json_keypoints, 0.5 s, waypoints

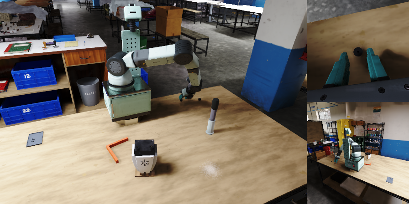R -34 439 44, -64 0 -77, 0 100 0, 36. Camera 1102 -277 797, -79 33 -52, 38 93 1
{"arm": {"points": [42.8, 439.2, 136.1, -34.6, 411.3, 44.3, -34.4, 467.4, 44.2]}}

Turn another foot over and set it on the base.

{"arm": {"points": [20.9, 439.4, 111.2, -56.5, 411.5, 19.4, -56.3, 467.6, 19.4]}}
